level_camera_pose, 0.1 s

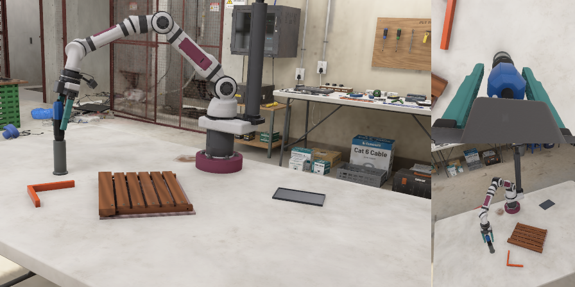R -483 305 1412, -20 97 -17, -65 0 76, 52. Camera 468, 1 24 97, 100 -5 0
R379576603480597483435500576052

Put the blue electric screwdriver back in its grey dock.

R379568603480596483435500576052
